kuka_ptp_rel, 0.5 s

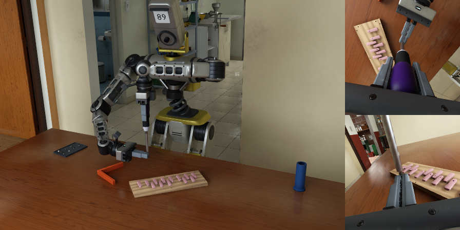R joints 45 22 -70 65 -29 54 -109, 450 61 89, -8 100 -5, 100 8 0, 2. L joints 105 24 -94 92 -76 92 -8, 450 68 271, 0 0 -100, -97 -26 0, 34. Torso joints 398. Base. Camera 1817 891 829, -84 -43 -33, -45 89 -2

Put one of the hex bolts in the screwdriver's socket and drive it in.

R: PTP_REL {A1 0.07, A2 0.05, A3 -0.03, A4 0.11, A5 0.02, A6 -0.06, A7 0.09}
R: GRIP(3.1)
L: PTP_REL {A1 -1.52, A2 0.36, A3 -0.83, A4 0.94, A5 -1.45, A6 -1.53, A7 0.34}
L: GRIP(23.9)
